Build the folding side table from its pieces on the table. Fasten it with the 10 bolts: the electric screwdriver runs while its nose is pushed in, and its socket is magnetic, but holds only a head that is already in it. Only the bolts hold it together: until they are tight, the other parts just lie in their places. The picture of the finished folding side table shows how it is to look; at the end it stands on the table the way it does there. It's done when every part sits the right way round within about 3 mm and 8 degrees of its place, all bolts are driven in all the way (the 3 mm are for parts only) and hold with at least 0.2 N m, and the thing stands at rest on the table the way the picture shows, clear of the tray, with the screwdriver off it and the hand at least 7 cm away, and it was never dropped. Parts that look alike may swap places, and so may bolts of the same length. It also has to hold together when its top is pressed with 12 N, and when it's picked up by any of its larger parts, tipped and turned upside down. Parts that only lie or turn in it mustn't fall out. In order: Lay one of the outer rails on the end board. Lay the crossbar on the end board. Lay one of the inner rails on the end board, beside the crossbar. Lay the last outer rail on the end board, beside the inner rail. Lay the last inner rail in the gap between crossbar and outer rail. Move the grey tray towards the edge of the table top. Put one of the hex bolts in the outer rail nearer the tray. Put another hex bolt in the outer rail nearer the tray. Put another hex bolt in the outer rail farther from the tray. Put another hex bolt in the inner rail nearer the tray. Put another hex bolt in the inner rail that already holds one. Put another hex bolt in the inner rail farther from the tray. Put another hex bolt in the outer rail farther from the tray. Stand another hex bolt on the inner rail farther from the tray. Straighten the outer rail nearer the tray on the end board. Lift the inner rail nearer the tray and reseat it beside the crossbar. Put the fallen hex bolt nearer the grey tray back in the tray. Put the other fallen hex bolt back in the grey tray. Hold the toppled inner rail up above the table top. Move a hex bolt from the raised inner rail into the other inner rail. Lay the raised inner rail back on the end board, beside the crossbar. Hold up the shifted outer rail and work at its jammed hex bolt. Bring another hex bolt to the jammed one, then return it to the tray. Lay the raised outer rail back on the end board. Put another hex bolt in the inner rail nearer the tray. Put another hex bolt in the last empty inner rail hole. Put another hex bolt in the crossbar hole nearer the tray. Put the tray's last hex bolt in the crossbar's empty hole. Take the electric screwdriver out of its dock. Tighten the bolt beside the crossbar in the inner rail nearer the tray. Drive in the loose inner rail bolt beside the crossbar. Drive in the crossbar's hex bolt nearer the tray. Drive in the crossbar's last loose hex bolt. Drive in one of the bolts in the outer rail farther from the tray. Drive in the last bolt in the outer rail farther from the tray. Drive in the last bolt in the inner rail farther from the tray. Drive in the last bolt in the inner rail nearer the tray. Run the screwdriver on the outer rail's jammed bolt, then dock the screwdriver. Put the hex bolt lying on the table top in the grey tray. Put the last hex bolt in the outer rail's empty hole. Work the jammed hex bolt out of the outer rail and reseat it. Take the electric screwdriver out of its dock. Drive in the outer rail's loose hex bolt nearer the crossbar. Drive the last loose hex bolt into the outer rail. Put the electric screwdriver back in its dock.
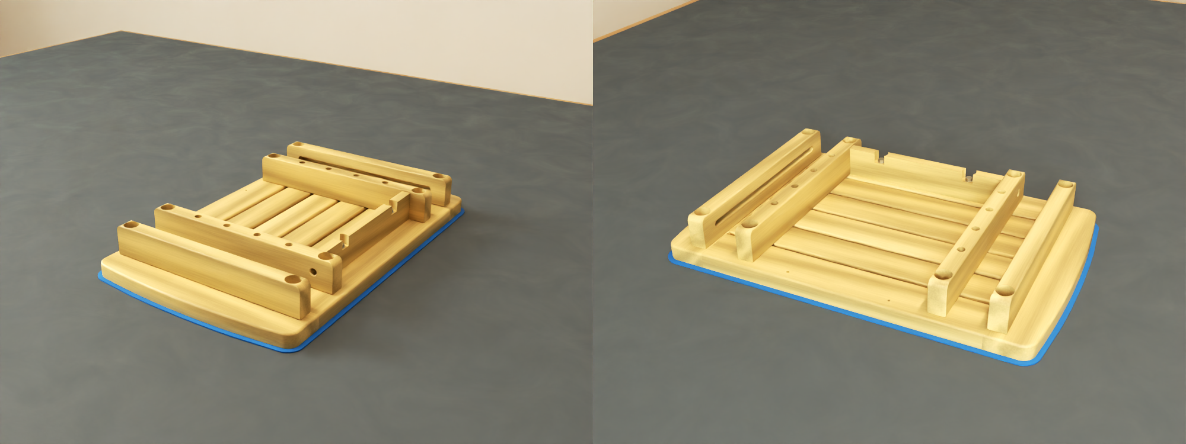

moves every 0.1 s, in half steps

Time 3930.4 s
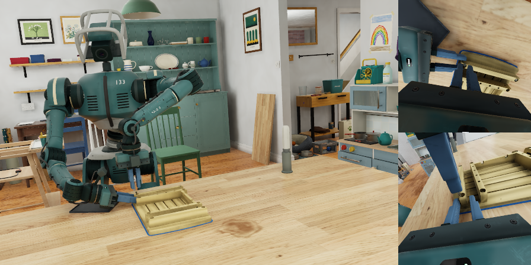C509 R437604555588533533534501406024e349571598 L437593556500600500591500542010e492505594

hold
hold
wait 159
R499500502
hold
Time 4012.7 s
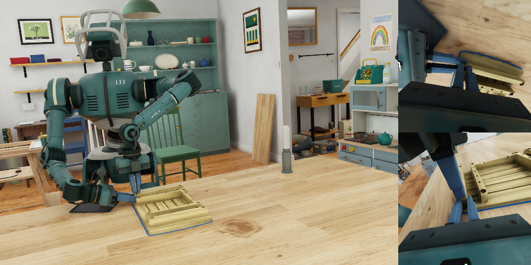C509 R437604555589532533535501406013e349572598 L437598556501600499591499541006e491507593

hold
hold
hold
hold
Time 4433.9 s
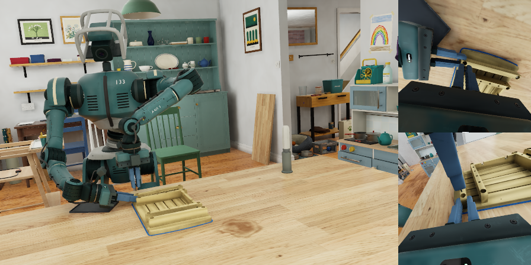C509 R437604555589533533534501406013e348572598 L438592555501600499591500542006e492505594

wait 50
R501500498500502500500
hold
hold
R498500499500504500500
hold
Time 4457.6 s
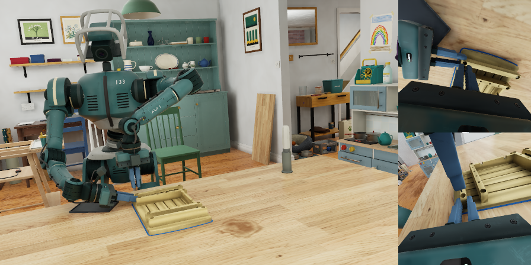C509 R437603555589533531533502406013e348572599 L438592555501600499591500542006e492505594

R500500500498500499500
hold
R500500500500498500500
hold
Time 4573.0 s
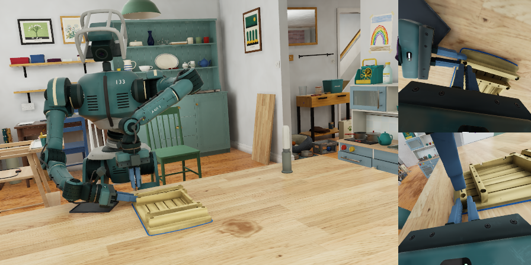C509 R437603555590532531532501405013e348573600 L438592555501600499591500542006e492505594

hold
hold
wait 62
R500500500499500502500
hold
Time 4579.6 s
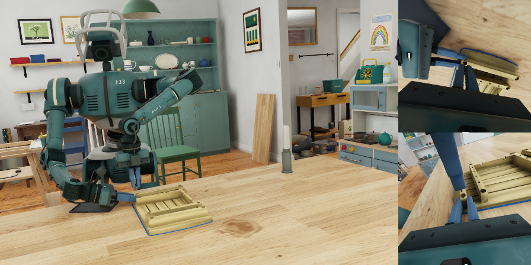C509 R437604555590533530532501405013e348573600 L438592555501600499591500542006e492505594

hold
hold
R499500502502502501500
hold
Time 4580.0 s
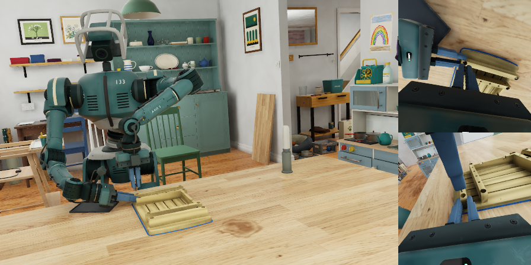C509 R437603555589533530532501405013e347573600 L438592555501600499591500542006e492505594

hold
R499502502499500502500
hold
hold
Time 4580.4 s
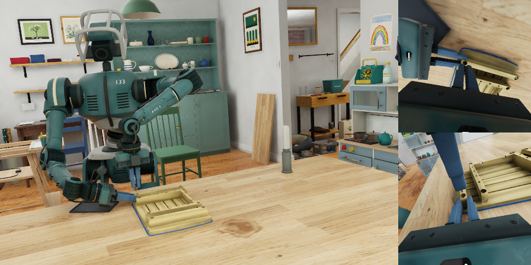C509 R437603555589534530531500405013e347573600 L438592555501600499591500542006e492505594

hold
hold
hold
hold
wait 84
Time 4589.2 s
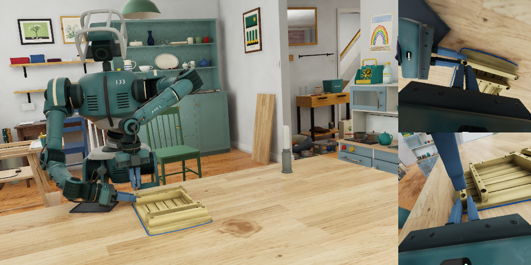C509 R437604555589534530531500405013e347573600 L438592555501600499591500542006e492505594

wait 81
R500500500
hold
hold
hold
R501500498
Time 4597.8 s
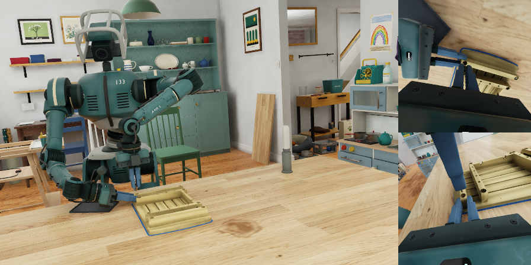C509 R437604555589534530531501405013e347573600 L438592555501600499591500542006e492505594

hold
hold
hold
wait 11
R500500500500500500515
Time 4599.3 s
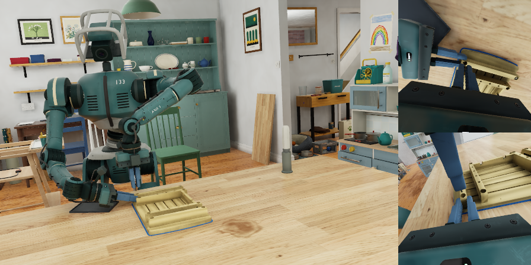C509 R437603555589534530532501405013e347573600 L438592555501600499591500542006e492505594

R500500500500500500509
hold
hold
hold
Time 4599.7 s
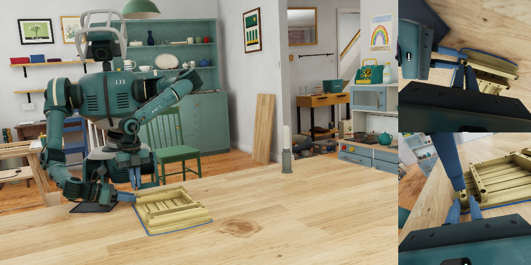C509 R437603555589534530532501405022e347573600 L438592555501600499591500542006e492505594

hold
hold
hold
hold
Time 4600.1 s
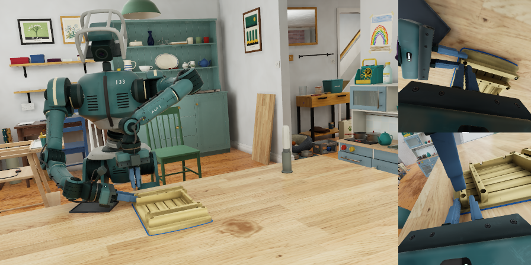C509 R437603555589534530532501405022e347573600 L438592555501600499591500542006e492505594

hold
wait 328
R500500500500500500510
L500502500
L500504500503500500500
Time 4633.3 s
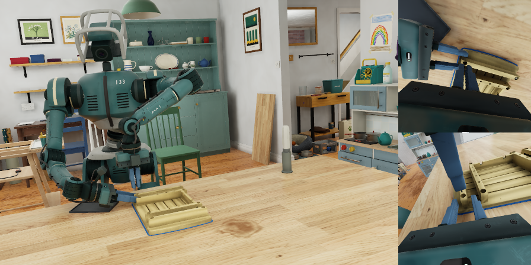C509 R437603555589534530532501405031e347573600 L438592555501600499591500542006e492505594

L500506500504500501500
L500508500506500499500
L502508501506500499500
L502508501
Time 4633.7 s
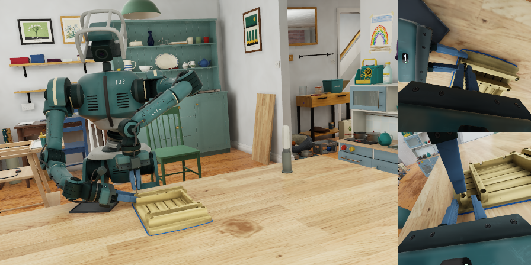C509 R437603555589534530532501405032e347573600 L438594555501600504591498542006e491506593

L503506500503500500500
L501504498
L500502500503500500500
hold
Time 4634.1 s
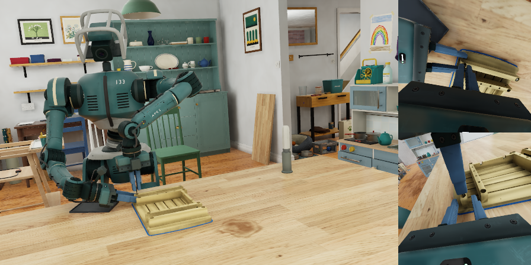C509 R437603555589534530532501405032e347573600 L438595555501600505591497542006e491507593

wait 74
L500502500
L498506499
L498508499
L500506500
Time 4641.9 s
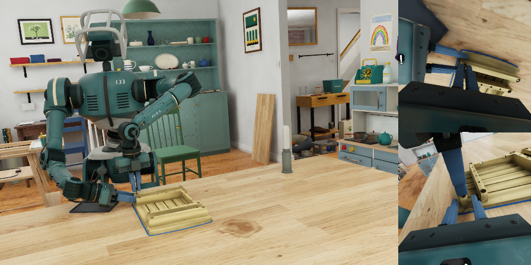C509 R437603555589534530532501405032e347573600 L438596555501600506591497542006e490508593

L500506500
L500506500
L498504499
L498504499
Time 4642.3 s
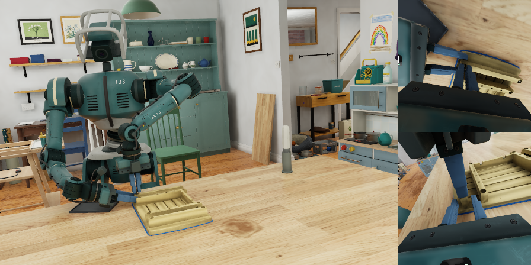C509 R437603555589534530532501405032e347573600 L438597555501600506591497542006e490509592

L500504500
hold
L502502501
hold
L500502503
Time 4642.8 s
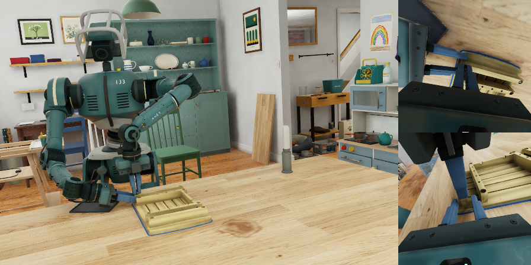C509 R437603555589534530532501405032e347573600 L438598555501600505591497542006e490509592

hold
hold
L498502499
hold
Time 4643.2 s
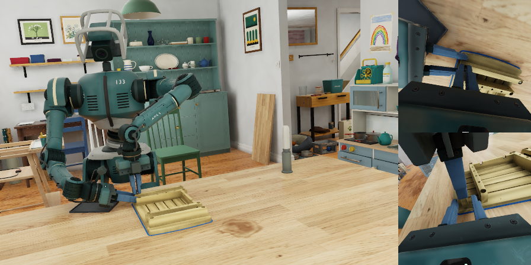C509 R437603555589534530532501405032e347573600 L438598555501600505591497542006e490509592

hold
L500500500
L500502500
hold
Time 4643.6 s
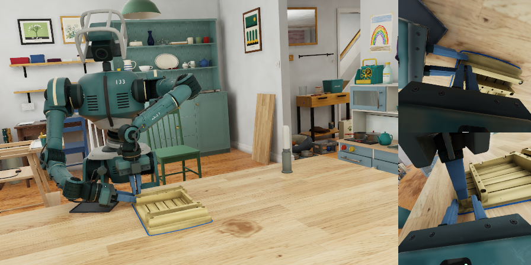C509 R437603555589534530532501405032e347573600 L438598555501600505591497542006e490509592

L500502500
hold
hold
hold
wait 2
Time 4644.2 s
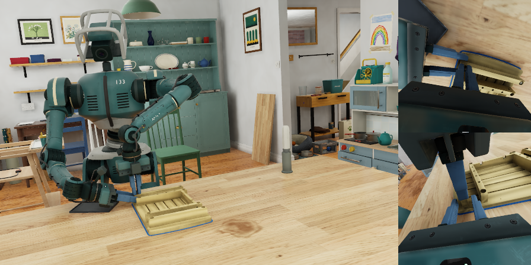C509 R437603555589534530532501405032e347573600 L438599555501600505591497542006e490510592

hold
hold
hold
hold
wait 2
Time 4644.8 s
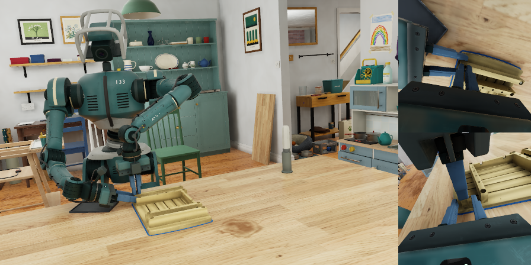C509 R437603555589534530532501405032e347573600 L438599555501600505591497542006e490510592

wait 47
L503500500
hold
hold
hold
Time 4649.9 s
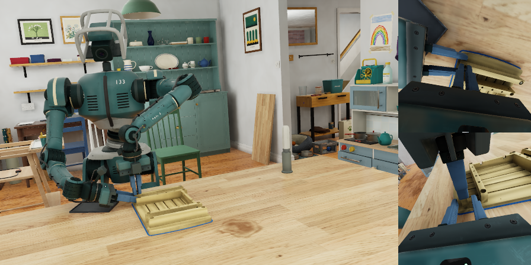C509 R437603555589534530532501405032e347573600 L438599555501600505591497542006e490510592

hold
hold
hold
hold
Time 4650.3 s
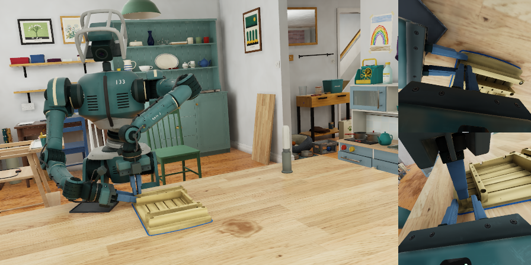C509 R437603555589534530532501405032e347573600 L438599555501600505591497542006e490510592

hold
hold
hold
hold
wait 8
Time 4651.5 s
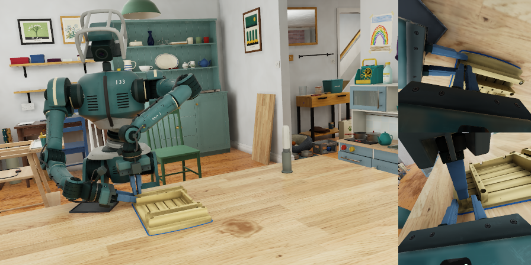C509 R437603555589534530532501405032e347573600 L438599555501600505591497542006e490510592

hold
hold
hold
hold
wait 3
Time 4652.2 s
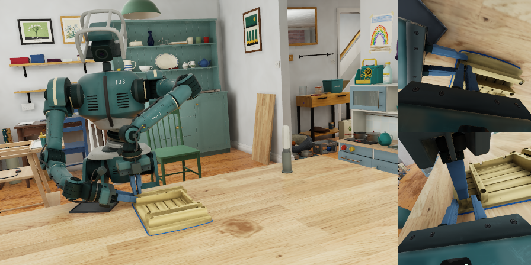C509 R437603555589534530532501405032e347573600 L438599555501600505591497542006e490510592

hold
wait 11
L500500500500500500515
L500500500500500500504
hold
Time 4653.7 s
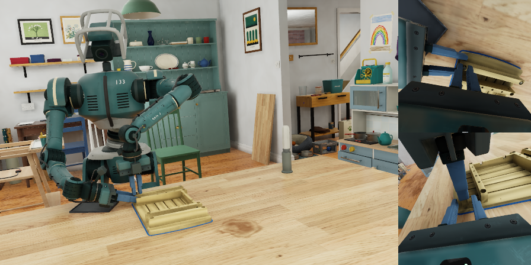C509 R437603555589534530532501405032e347573600 L438599555501600505591497542010e490510592

hold
hold
hold
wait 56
L500498500
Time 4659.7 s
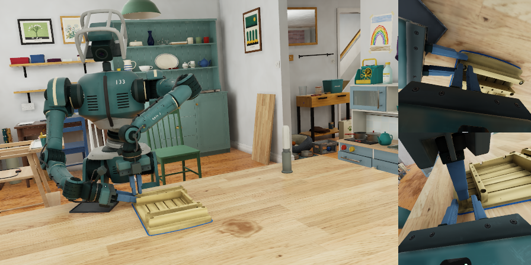C509 R437603555589534530532501405032e347573600 L438599555501600505591497542010e490510592

L500484500
L500468500
L500464500
L501470498
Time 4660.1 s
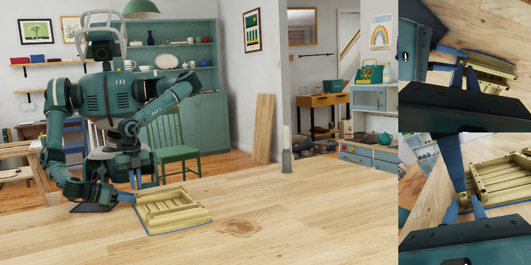C509 R437603555589534530532501405032e347573600 L438593555501600505591497542010e491507593

L502484501
L500494500
hold
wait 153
R498500499
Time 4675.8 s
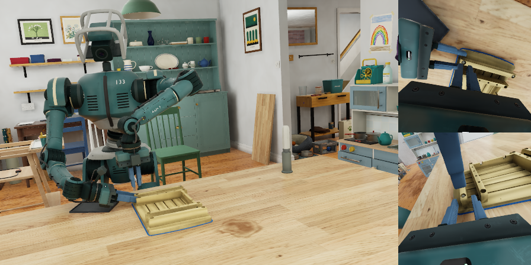C509 R437603555589534530532501405032e347573600 L438591555501600505591497542010e492506593

R488496496
R473490489
R451480485
R431468482
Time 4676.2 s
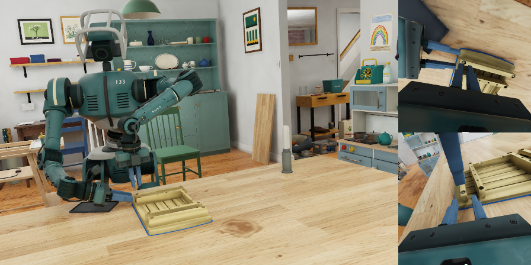C509 R431601553589534530532501405032e343573599 L438591555501600505591497542010e492506593

R425454493499500502500
R430444507499502504500
R432438516497502508500
R433436519494504511500
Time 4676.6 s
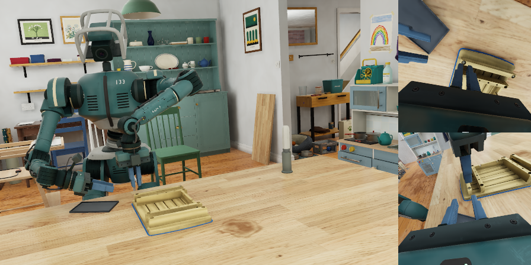C509 R415590553588537528530500405032e329573602 L438591555501600506591497542010e492506593

R433436519495504514500e423486509
R435436519495504514500 Le497494500
R435436519495504514500
R434434520494504515500
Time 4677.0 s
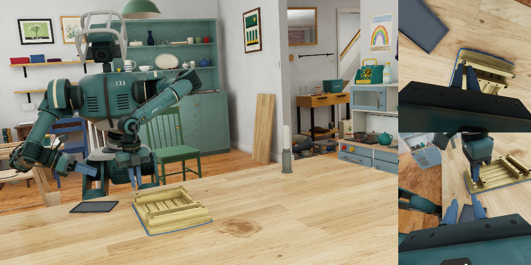C509 R401576557585548522526499404032e313571603 L438591555501600505591497542010e491505593

R436430522494504515500
R436432522495504514500
R436430522495504514500
R437430523494504515500
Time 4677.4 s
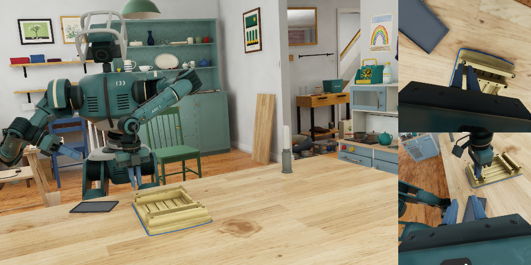C509 R387561562580558516523496403032e300563604 L438591555501600506591497542010e491505593

R439430524494504515500
R439432524494504515500
R443434522495502514500
R447438520496502512500
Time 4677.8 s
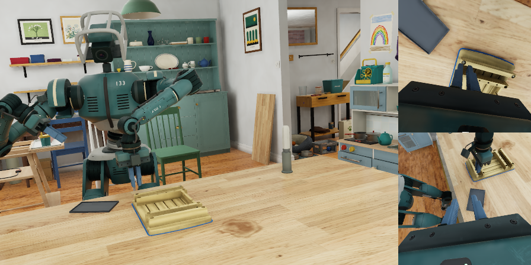C509 R374546567573567511520494402032e291553604 L438591555501600506591497542010e491505593

R459454514496502509500
R473470509498502506500
R485486506
R496496502499500502500
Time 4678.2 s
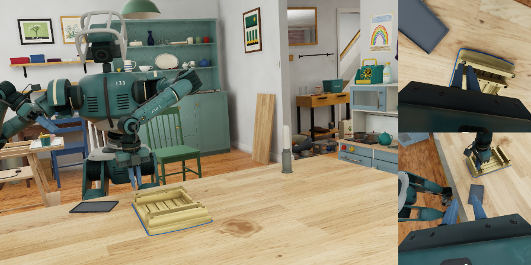C509 R367539569570571508519493402032e287547604 L438591555501600506591497542010e491505593

R500500500
R500500500500500500500
hold
hold
hold
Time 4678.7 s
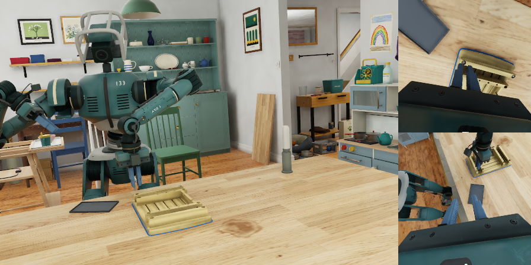C509 R367539569570571508519492402032e286547604 L438591555501600505591497542010e491505593

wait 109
L500492500
L500478500
L500460500499498502500
L499444502498494506540
